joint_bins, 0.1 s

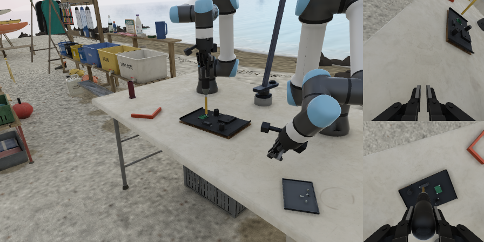R joints 34 11 87 98 90 49, 460 8 286, 0 0 -100, -26 -97 0, 36. L joints -32 18 111 99 65 79, 539 440 85, -15 -59 -79, -85 -33 41, 11. Camera 1263 898 590, -54 -73 -41, -79 61 -6

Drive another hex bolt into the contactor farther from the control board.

126 126 135 133 128 126 62 128 127 128 142 140 148 33
